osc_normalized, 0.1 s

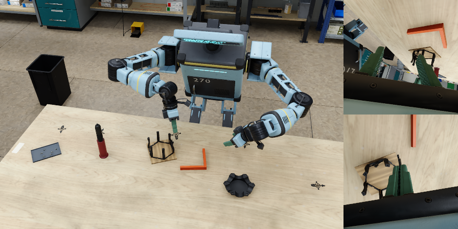R 493 -121 940, 23 19 -96, 88 38 29, 2. L 499 152 933, -42 -55 -72, 86 -49 -12, 63. Base. Camera 1745 185 2098, -75 -19 -64, -23 97 -3

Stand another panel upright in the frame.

[0.056, -0.115, -0.036, -0.033, 0.098, -0.154, 1.00, 0.026, 0.142, -0.026, 0.057, -0.008, 0.024, -0.14, 0.000, 0.000, 0.000]
